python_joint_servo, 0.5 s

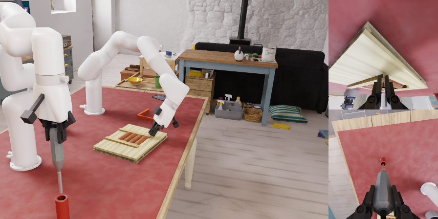R joints -14 -5 -24 105 -2 79 59, 415 -618 327, 0 0 -100, -99 11 0, 33. L joints 0 42 26 92 11 68 54, 521 53 59, -45 -31 -84, 60 -80 -2, 6. Camera 899 -1329 713, -22 91 -35, 97 25 4
right.servo_j([-0.236, -0.082, -0.424, 1.840, -0.036, 1.382, 1.031])
right.gripper.move(0.033)
left.servo_j([0.006, 0.738, 0.447, 1.605, 0.196, 1.184, 0.938])
left.gripper.move(0.006)

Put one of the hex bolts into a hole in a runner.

right.servo_j([-0.236, -0.083, -0.424, 1.837, -0.036, 1.385, 1.032])
right.gripper.move(0.020)
left.servo_j([0.007, 0.743, 0.447, 1.606, 0.195, 1.178, 0.937])
left.gripper.move(0.020)
